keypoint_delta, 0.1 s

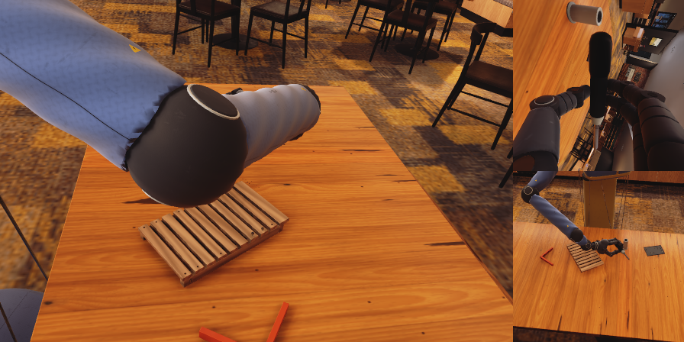R -18 530 980, -50 39 77, -37 -90 22, 23, tips 0 -23 176, 15 22 178, -15 22 177. Base. Camera 708, 6 58 81, 100 -10 0

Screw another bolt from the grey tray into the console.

R514496473475469501503493501t500521492i500481493m500485495 B500500500
